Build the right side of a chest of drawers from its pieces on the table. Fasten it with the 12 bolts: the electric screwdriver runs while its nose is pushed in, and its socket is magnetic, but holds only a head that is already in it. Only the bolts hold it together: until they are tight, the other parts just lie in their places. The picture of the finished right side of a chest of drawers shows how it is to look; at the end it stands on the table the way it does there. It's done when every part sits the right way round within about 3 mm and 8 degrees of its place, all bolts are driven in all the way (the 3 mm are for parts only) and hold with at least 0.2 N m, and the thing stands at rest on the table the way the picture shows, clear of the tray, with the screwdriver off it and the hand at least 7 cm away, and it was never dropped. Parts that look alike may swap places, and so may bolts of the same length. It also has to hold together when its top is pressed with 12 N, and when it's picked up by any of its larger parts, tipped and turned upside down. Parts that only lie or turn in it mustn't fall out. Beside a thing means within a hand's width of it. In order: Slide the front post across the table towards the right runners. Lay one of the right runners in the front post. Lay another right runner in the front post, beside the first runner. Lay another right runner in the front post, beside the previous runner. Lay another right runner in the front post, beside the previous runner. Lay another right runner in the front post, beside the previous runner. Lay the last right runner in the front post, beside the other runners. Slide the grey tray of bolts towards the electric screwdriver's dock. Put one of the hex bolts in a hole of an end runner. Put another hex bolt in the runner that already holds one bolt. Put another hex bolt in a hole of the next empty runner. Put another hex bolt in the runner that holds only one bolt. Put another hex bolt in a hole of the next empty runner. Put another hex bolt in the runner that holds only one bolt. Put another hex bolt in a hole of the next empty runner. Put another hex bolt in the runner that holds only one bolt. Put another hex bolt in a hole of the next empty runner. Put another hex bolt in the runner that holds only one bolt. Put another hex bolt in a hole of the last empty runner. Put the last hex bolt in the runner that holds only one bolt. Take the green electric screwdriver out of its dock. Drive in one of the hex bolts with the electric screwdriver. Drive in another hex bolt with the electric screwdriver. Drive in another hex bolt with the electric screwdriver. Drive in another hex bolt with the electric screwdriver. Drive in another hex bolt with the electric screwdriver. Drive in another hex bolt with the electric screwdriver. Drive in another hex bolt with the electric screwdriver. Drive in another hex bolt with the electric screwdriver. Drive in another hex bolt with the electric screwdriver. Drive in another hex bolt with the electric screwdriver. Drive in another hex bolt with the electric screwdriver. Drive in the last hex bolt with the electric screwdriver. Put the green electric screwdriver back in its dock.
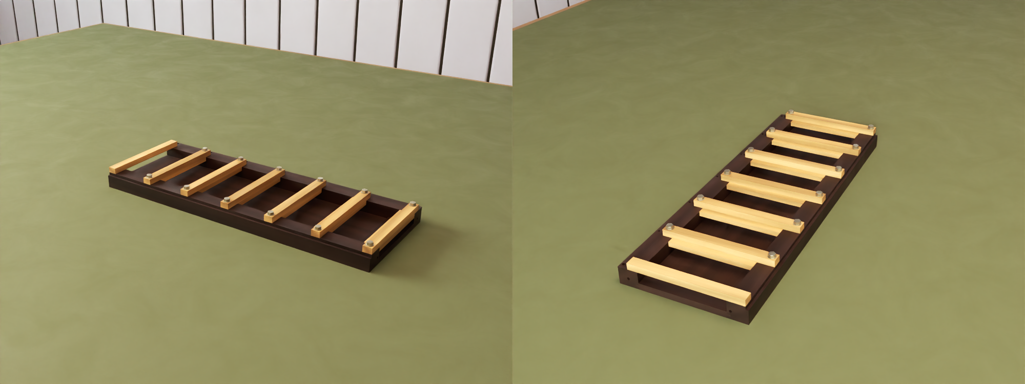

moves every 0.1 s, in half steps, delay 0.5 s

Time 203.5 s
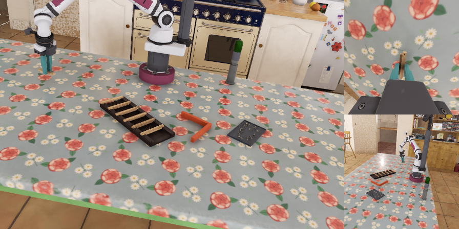C531 R390650562491597523452516414014

R574500437502476494500
R578502439501474496500
R576500438499474497500
R575498435499474497500
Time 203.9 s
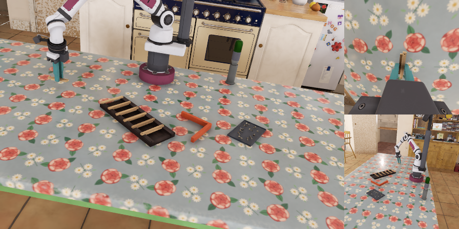C531 R407650548491597524469520407014

R578500435499474497500
R580500436498474499500
R582498437498472499500
R582496437497472498500
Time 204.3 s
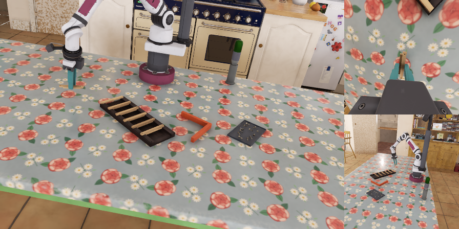C531 R423650534488597523488522403014

R580496436496474499500
R579498437493474500500
R579500440493474500500
R581500441493474500500
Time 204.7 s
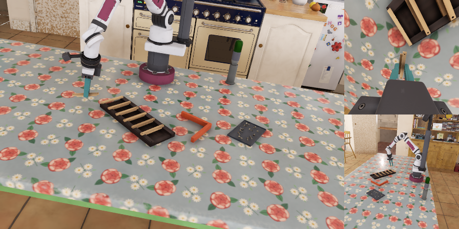C531 R441649520483596520508522403014

R582500440491476499500
R584498441491476499500
R584496444491476499500
R584498444489478498500
